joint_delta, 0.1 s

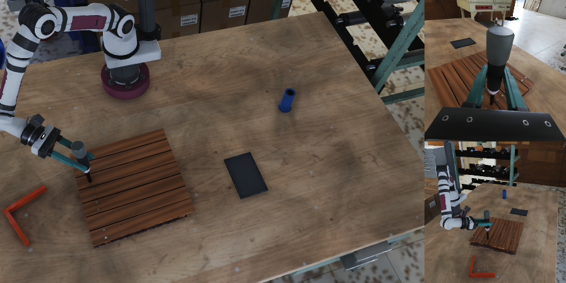R joints 56 50 93 33 102 3, 392 -185 174, 59 74 -32, 78 -62 0, 29. Camera 1003 -117 1210, -47 24 -85, 32 94 8

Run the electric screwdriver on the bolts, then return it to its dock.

R500497502503496508471
